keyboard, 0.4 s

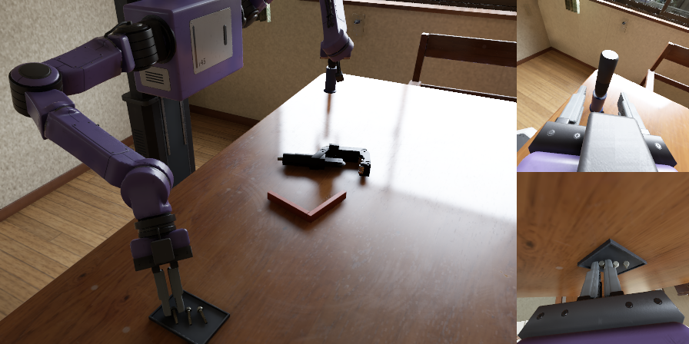R -151 579 505, 21 80 -56, 94 0 34, 11. L 252 446 1470, 12 40 91, 99 0 -13, 59. Camera 600, -1 53 85, 100 1 0

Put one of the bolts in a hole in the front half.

R> d1 r13 w3 i1 x2
